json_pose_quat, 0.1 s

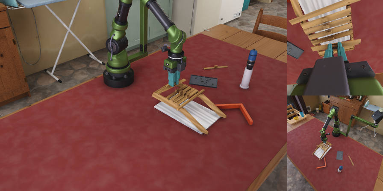R 353 41 131, 1 0 -100, -5 -100 0, 17. Camera 985 -755 771, -59 56 -58, 69 73 1
{"arm": {"position": [0.353, 0.041, 0.131], "rotation": [0.001, 1.000, -0.024, 0.005], "gripper": 0.017}}

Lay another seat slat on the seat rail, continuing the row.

{"arm": {"position": [0.350, 0.049, 0.126], "rotation": [0.001, 1.000, 0.018, 0.004], "gripper": 0.014}}
